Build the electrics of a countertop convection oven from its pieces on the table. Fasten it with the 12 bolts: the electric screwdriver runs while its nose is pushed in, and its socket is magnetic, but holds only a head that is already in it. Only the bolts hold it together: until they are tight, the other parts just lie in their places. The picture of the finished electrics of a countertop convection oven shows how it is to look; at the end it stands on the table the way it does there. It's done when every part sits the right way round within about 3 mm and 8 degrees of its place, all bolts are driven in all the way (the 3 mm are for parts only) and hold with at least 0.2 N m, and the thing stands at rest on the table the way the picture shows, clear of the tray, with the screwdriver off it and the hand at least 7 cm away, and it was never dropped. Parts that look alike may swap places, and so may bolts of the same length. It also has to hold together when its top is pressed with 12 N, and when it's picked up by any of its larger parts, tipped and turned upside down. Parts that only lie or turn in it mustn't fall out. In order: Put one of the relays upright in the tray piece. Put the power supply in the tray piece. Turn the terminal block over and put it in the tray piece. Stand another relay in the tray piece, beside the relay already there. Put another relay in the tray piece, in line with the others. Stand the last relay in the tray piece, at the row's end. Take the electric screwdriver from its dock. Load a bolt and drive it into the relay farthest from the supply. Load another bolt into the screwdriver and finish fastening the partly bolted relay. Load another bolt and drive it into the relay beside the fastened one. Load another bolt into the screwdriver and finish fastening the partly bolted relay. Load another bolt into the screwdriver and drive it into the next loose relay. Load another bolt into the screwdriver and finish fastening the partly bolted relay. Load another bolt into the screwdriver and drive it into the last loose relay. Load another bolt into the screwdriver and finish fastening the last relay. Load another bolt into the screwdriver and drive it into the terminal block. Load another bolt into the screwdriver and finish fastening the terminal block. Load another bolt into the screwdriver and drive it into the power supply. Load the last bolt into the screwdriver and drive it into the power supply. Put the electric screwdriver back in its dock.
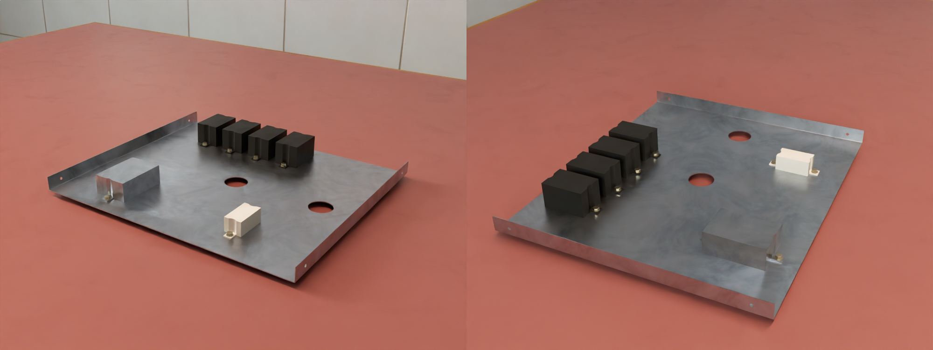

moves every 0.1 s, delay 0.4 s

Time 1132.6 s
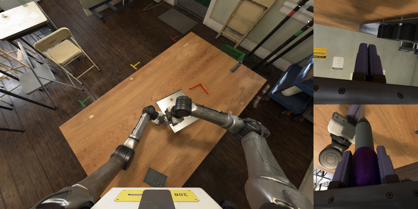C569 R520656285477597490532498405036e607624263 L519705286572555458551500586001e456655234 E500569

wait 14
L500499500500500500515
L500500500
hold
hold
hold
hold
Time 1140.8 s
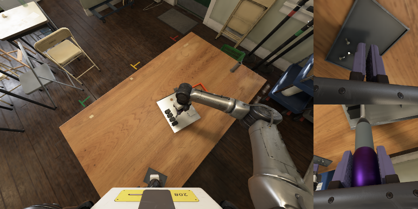C569 R541665301511597477588501547036e607608274 L496712194494600500499500600006e443637142 E500569

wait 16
L500501500500500501500
R499500500 L499503501500500505500
R499500501 L499504501500500509500
R500501501 L498506501500500513500e516505506
R500502501e500498502 L497506500500499515500
R500505501 L498505500500499513500
R500505501 L499503500499500509500
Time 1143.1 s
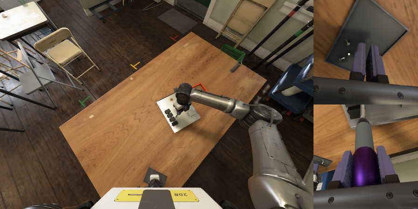C569 R541665301511597477588501547036e607608274 L495713194490599500499499600006e446637143 E500569

R499506500 L499502500
R499506501 L499501500500500502500
R499506501 L500501499
R499505501 L501502500
R499504501 L501504500
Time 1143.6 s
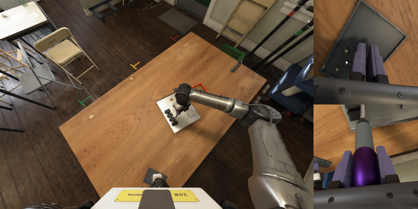C569 R541667302512597477588501547036e606608275 L495715194470595499498500600006e452639145 E500569

R499503501 L500506500
R499503501 L500506500
L500505500
R499500500 L500505500
L500504500
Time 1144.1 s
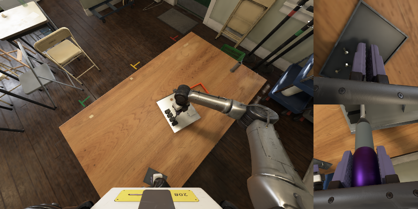C569 R540670302511597477588501547036e605610274 L495716194469595500498500600006e453639146 E500569

hold
R500499500 L500502500
L500502500500500500494
hold
hold
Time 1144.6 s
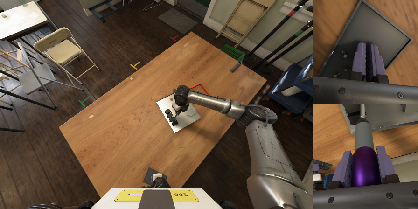C569 R540671302512597477588501547036e605610275 L495719194469595500498500600006e453639147 E500569

hold
hold
hold
hold
hold
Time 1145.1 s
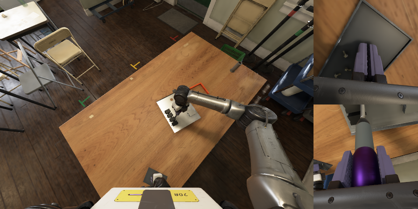C569 R540671302512597477588501547036e605610274 L495719194469595499498500600002e453639146 E500569

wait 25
R500499500
R501500499
hold
R501501499
hold
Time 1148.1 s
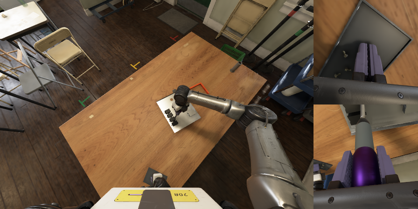C569 R540671302512597477588501547036e605610274 L495719194469595500498500600002e453639146 E500569

R500500499
R500500500
hold
R501500501
R501500501
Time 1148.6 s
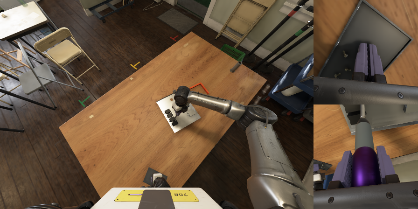C569 R540672301511597477588501547036e605610274 L495719194469595500498500600002e453639146 E500569

R501501501
R500501500
R500501500
hold
R500499501
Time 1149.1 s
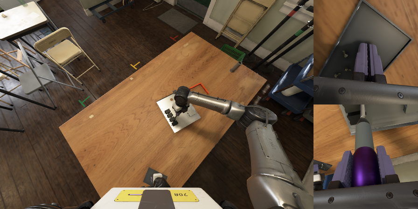C569 R541672301511597477588501547036e605611274 L495719194469595500498500600002e453639146 E500569

hold
hold
hold
hold
hold
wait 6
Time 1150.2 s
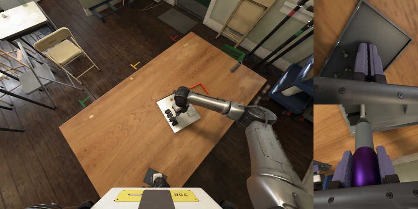C569 R540673301511597477588501547036e605611274 L495719194469595500498500600002e453639146 E500569

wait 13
R500499501
hold
R499499501
R499499501
hold
hold
R500499501
hold
hold
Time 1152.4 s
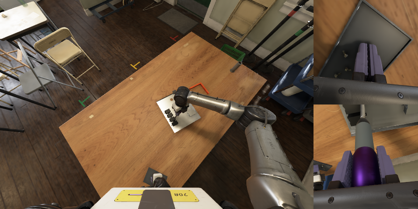C569 R540673302512596476588501547036e605611274 L495719194469595500498500600002e453639146 E500569

hold
hold
hold
hold
hold
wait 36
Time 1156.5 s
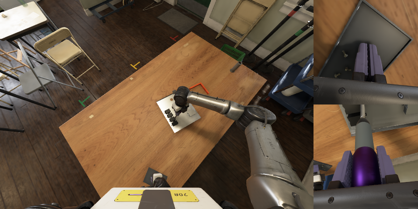C569 R540673302512596476588501547036e605611274 L495719194469595500498500600002e453639146 E500569

R501500501
R501502500
R501504500
hold
hold
R501504500
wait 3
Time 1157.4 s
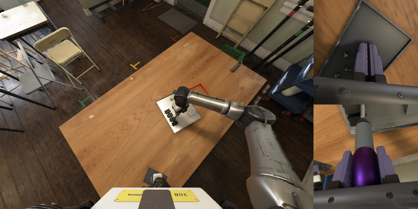C569 R540674302511596476588501547036e605611274 L495719194469595500498500600002e453639146 E500569

R500503500
R500504500
hold
R501504500
hold
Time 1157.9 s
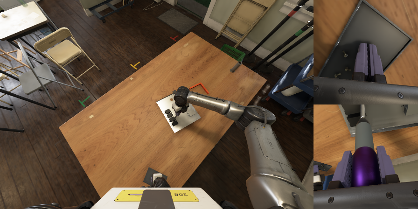C569 R540674302511596476588501547036e605611274 L495719194469595500498500600002e453639146 E500569

hold
R501504500
hold
hold
hold
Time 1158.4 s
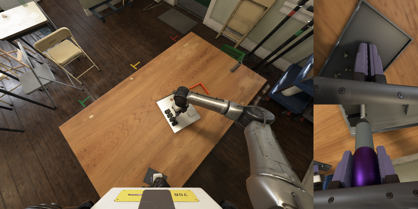C569 R540674302511596476588502547036e604612274 L495719194469595500498500600002e453639146 E500569

R501505500
hold
R500504499
hold
hold
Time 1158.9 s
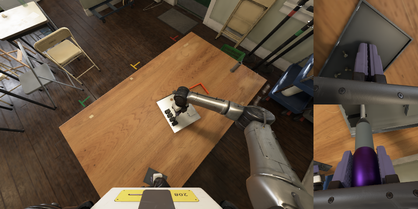C569 R540675302511596476588501547036e604612274 L495719194469595499498500600002e453639146 E500569

hold
hold
R501505499
hold
hold
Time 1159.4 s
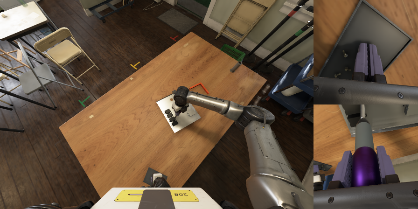C569 R540674302512596476588501547036e604612274 L495719194469595499498500600002e453639146 E500569

hold
hold
hold
R501505499
hold
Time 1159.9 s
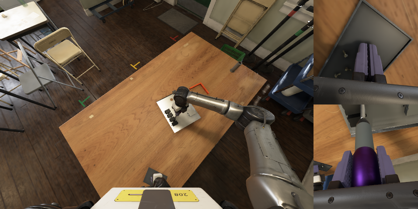C569 R540674302511596476588501547036e604612274 L495719194469595499498500600002e453639146 E500569

hold
hold
hold
hold
R501505500
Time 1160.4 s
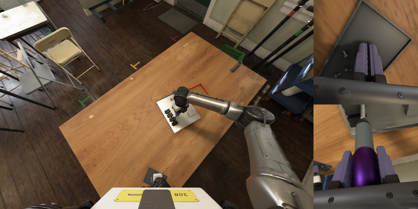C569 R540675302511596476588501547036e604612274 L495719194469595499498500600002e453639146 E500569

hold
hold
hold
hold
hold
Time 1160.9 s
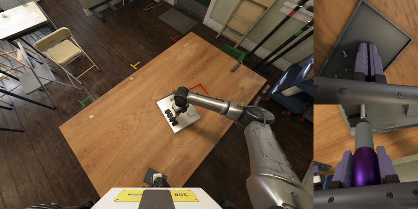C569 R540675302511596476588502547036e604612274 L495719194469595499498500600002e453639146 E500569

hold
Re489552465
hold
hold
hold
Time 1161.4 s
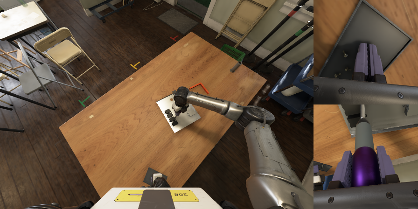C569 R540675302511596476588502548036e604612274 L495719194469595500498500600002e453639146 E500569

hold
R501504499501501500500
R500504499
hold
hold
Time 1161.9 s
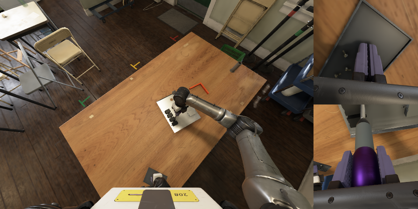C569 R540675302511596476588502548036e601625265 L495719194469595499498500600002e453640147 E500569

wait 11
R501502499
R500501499
R500499499
R500498499
R501498499
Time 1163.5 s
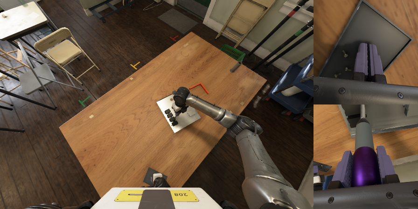C569 R540675302511596476588501547036e601625265 L495719194469595499498500600002e453640147 E500569

R500498500
hold
hold
hold
hold
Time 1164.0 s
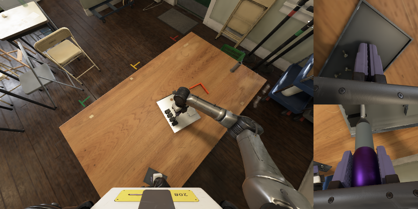C569 R540674302511597477588501547036e602625265 L495719194469595500498500600002e453640147 E500569

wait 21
R500499500
R500503500
R500506501
R500509500
R500508500
R501506499
R501505499
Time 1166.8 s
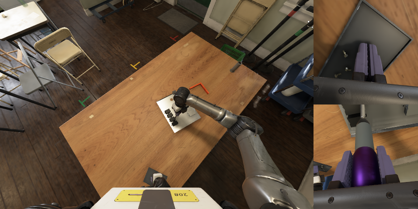C569 R540675302511597477588501548036e601625265 L495719194469595500498500600002e453639147 E500569

hold
hold
hold
hold
hold
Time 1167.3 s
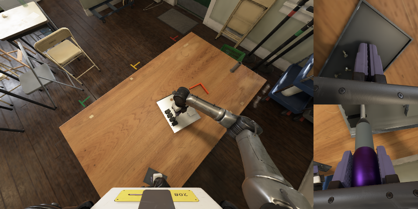C569 R540675302511596476588501548036e601625265 L495719194469595499498500600002e453640147 E500569

hold
hold
hold
hold
hold
hold
hold
hold
R500505499
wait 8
Re492521484
hold
hold
hold
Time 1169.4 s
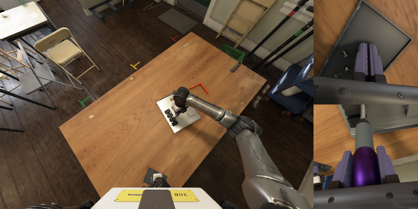C569 R540675302511596476588501547036e601625265 L495719194469595499498500600002e453640147 E500569

hold
hold
hold
hold
hold
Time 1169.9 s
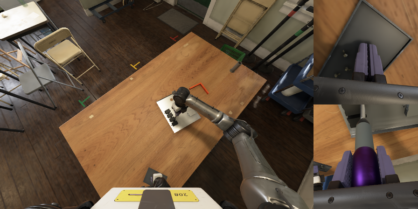C569 R540675302511596476588501548036e599630262 L495719194469595500498500600002e453640146 E500569

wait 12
R500504499e502497501
R500503500
R500501500e505493504
R500499499
R500497499e506491505
R500496499
R500494500e505491506
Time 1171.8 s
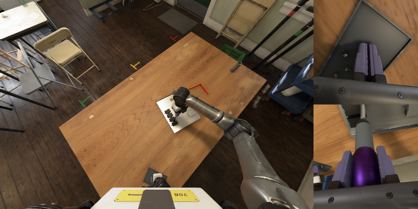C569 R540675302512596476588501548036e600628263 L495719194469595500498500600002e453640147 E500569

R500494500
R500496501
R500498500
hold
hold
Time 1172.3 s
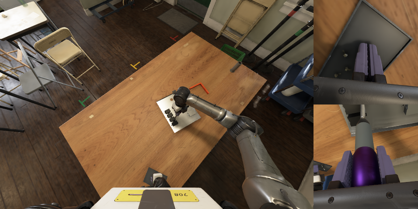C569 R540673302511597477588501547036e602624266 L495719194469595500498500600002e453640146 E500569

hold
hold
hold
hold
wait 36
L500501500
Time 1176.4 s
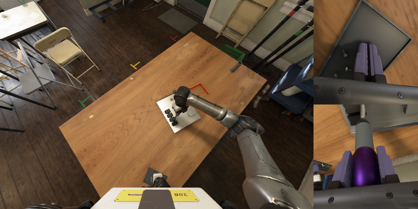C569 R540672302511597477588501547036e602624266 L495719194469595500498500600002e453639146 E500569

R500496501 L500498500
R500493501e501494503 L500494501
R500488500e504488507 L501487505499502498500
R500484500e507483510 L502483510496505496500
R500479499500503500500e508481511 L503485520493509493500e494508509
R499477497501507500500e509481508 L505489530490512489500
R498479495503513500500 L507494541488516486500
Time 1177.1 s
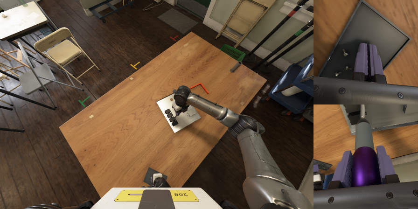C569 R540669302511597477588501547036e603622267 L495715195471596499500501600002e453639146 E500569

R496483491504518500500 L509496546486518484500
R495487487504525500500 L510496548486518483500e502526545
R494489485504530500500 L509496549486517483500
R493491483504533501500 L509497550487516483500
R492492481504534501500 L510497551487514482500
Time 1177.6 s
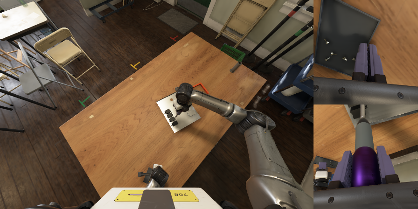C569 R539660299508597479595499532036e607616269 L498711211488598486524516596002e451647157 E500569

R493493480503535502500 L509498551488511482500
R492492481502535502500e506509486 L507498551488508482500e508511556
R493491482500535503500 L508496550489506482500
R493491483499535503500 L508495551490503481500e506504554
R494492483498535503500 L509495551492500480500e499502555
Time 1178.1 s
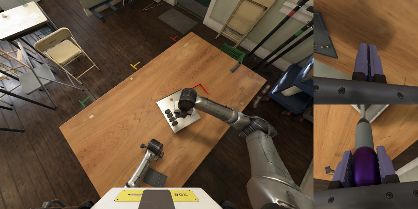C569 R536656290496599485597499474036e610621262 L502710237512592464555524580002e455657184 E500569

R493492484497534504500 L507495551493497481500e491499556
R491493487496531504500 L506496552494494481500e492496552
R491494491496527503500 L507497553496491481500
R489496496497521502500 L510497550498488482500
R488498501498515502500 L513497544499487485500
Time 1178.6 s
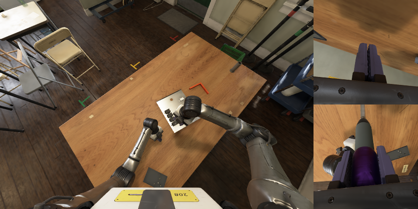C569 R532651280482598489558502419036e612626255 L507707266542574448566515574002e456659213 E500569

R485500508499508502500 L515498531499489489500
R485501512499504501500 L517498517500492492500
R487501511 L518499503e504499501
R491501508 L517500494500498499500e499501496
R494501506 L513500492
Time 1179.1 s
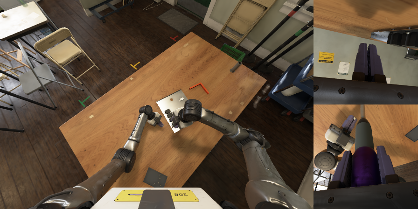C569 R525650280476597491533499406036e608631253 L513705288569556455553502585002e459655233 E500569

R495500504 L508500494
hold
hold
hold
hold
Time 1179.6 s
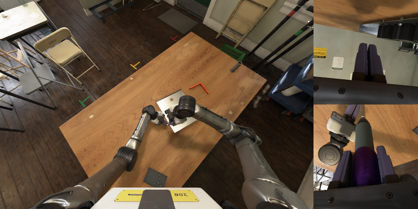C569 R521651283476597491532499405036e603632256 L520705286572555458551500586002e461655232 E500569

L500500500
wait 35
R500502501
R499504502
R498505503
R498505503 L500499500
R499504502
R500503501
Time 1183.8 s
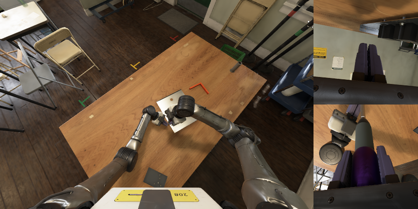C569 R521652284476597491532499405036e603632256 L520705286572555458551500586002e461655232 E500569

R501502500
R501501500
R501501500
R501501500
hold
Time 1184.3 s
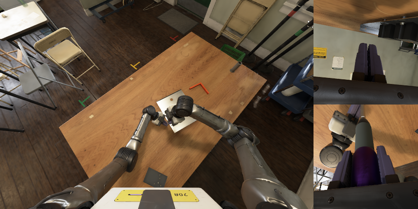C569 R520655285475596491532499405036e602633256 L520705285572555458551500586002e461655232 E500569

hold
R500501500
hold
hold
hold
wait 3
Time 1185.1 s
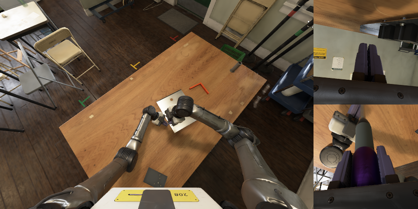C569 R520655285476597491532499405036e602633255 L520705285572555458551500586002e461655232 E500569

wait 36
R501501499
hold
R501500499
hold
hold
hold
hold
hold
hold
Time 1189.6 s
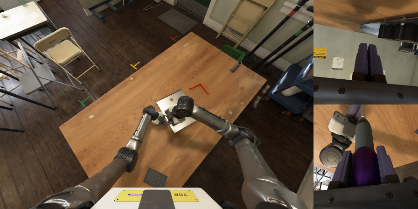C569 R521655284476597491532499405036e603633255 L520705285572555458551500586002e461655232 E500569

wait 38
R499500499500497500500
R499500499500492499500
R499500499500483499500
R499500499500475500500
R500500499500469500500
R500500499500465500500
R501500499500463500500
R501500499500462500500e499482519
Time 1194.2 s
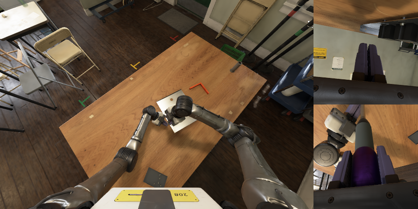C569 R520655284479597486552500415036e602631258 L520705285572555458551500586002e461655232 E500569

R502499499500462500500e501475523
R503499500500462500500
R503499500500462500500e497480519
R502499499500463500500e496477521
R502499500499464500500
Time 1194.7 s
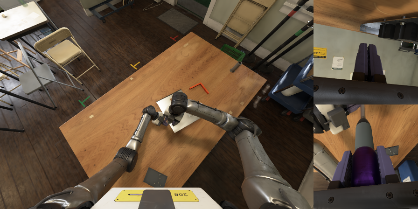C569 R521655283491597476594500465036e601623267 L520705285572555458551500586001e461655232 E500569

R502499501499466500500
R502499500499472500500
R501500500499480500500e496487509
R500500500499489500500e498485509
R500499501
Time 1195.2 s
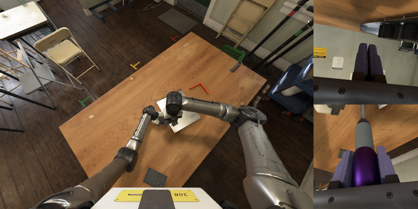C569 R522655283507597476596501530036e598614276 L520705285572555458551500586002e461655231 E500569

R500499500500499500500e500494504
hold
hold
hold
hold
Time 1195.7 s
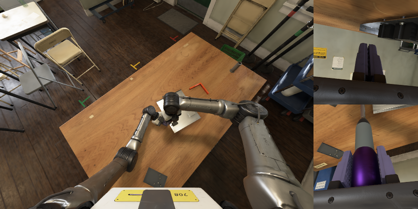C569 R523656284511597477588501548036e598609279 L520705285572555458551500586001e461655232 E500569

hold
hold
hold
hold
hold
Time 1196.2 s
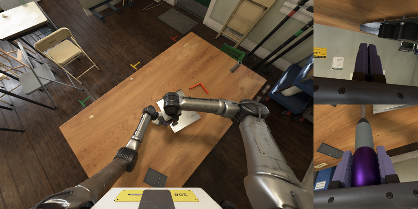C569 R523655284511597477588501548036e598609280 L520705285572555458551500586001e461655232 E500569

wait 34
R500499500499500500500 L500500500500500500515
hold
hold
hold
hold
hold
L499500501
R501498500 L495500503
